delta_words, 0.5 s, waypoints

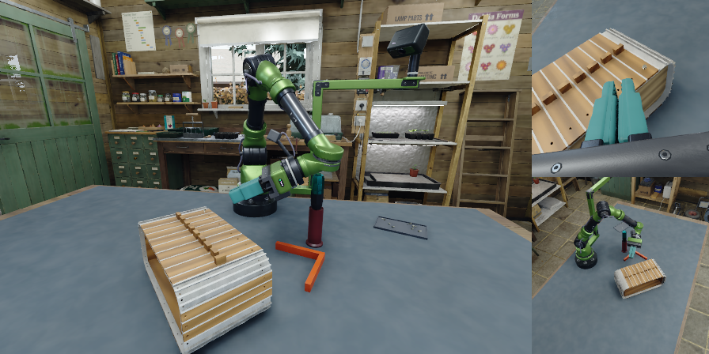R -67 184 525, -91 41 0, 0 -1 100, 6. Camera 366, 0 26 97, 100 0 0

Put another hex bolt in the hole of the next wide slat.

R left 60 down 24 away 12 tipaway 1 cw 5 tipleft 23 close 6
